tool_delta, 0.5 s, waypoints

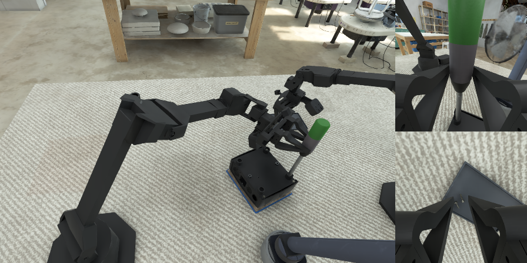R 353 581 645, -5 100 7, 74 -1 68, 22. L 294 413 350, 73 9 -67, -67 -1 -74, 32. Camera 625, 3 73 68, 100 -5 0

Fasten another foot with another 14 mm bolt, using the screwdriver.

R500500500500500500499 L500500500500500500495
